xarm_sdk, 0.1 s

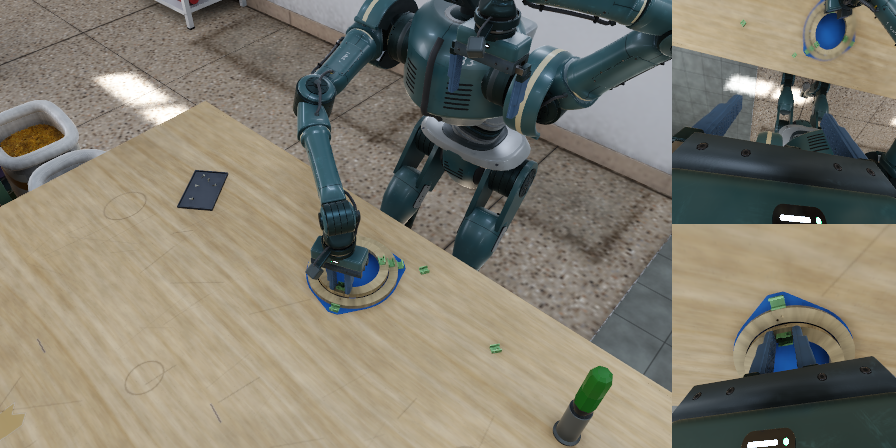R 520 79 797, 0 0 -100, 38 -92 0, 25. L 285 207 1216, 0 0 -100, 0 -100 0, 110. Base. Camera 1043 619 1759, -48 -51 -72, -70 71 -3
right.set_servo_cartesian([520.1, 79.1, 796.8, -179.8, 0.0, 22.5])
right.set_gripper_position(190)
left.set_servo_cartesian([284.5, 207.1, 1215.8, 179.9, 0.0, 0.0])
left.set_gripper_position(850)
base.move(0.0, 0.0, 0.0)

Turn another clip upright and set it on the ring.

right.set_servo_cartesian([520.2, 79.1, 796.4, -179.8, 0.0, 22.5])
right.set_gripper_position(235)
left.set_servo_cartesian([284.7, 207.1, 1215.7, 179.9, 0.0, 0.0])
